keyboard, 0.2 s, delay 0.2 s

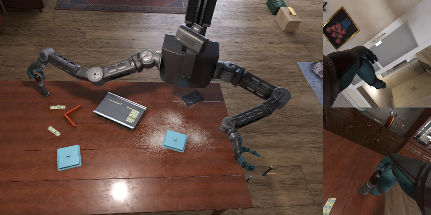R -739 1241 1121, -3 99 -12, -99 -1 12, 65, tips 15 6 124, 21 87 125, 4 87 125, -12 87 122. L 545 1071 488, 83 0 -55, 55 0 83, 75, tips 15 -2 125, 21 -92 126, 4 -92 125, -12 -92 122. Base. Camera 1419, 6 80 59, 100 -8 0

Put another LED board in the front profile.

R> d1 r25
